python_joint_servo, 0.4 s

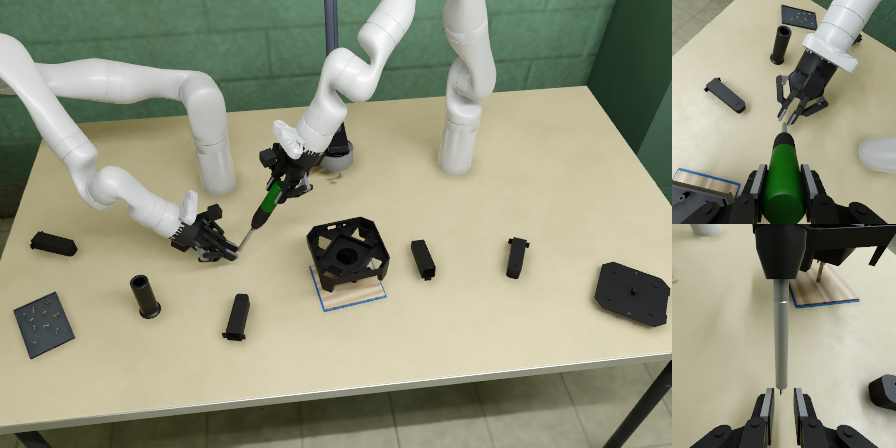R joints -70 64 -59 125 19 34 95, 357 -296 61, 0 70 -72, 100 0 0, 18. L joints 48 25 -1 95 -29 41 32, 356 -164 241, 0 -49 -87, -88 -41 23, 31. Camera 1292 -143 1121, -68 7 -73, 12 99 -1
right.servo_j([-1.222, 1.118, -1.029, 2.175, 0.339, 0.585, 1.660])
right.gripper.move(0.018)
left.servo_j([0.842, 0.442, -0.016, 1.651, -0.507, 0.712, 0.558])
left.gripper.move(0.031)

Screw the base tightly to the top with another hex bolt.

right.servo_j([-1.225, 1.119, -1.029, 2.173, 0.339, 0.586, 1.661])
right.gripper.move(0.017)
left.servo_j([0.838, 0.438, -0.018, 1.650, -0.510, 0.713, 0.562])
left.gripper.move(0.000)
